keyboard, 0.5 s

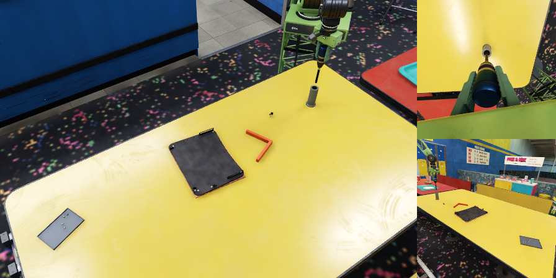R 472 940 1338, -1 100 -1, -67 0 74, 36. Base. Camera 1971, -2 73 68, 100 3 0

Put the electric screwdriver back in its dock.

> d1 f8 w1 x36
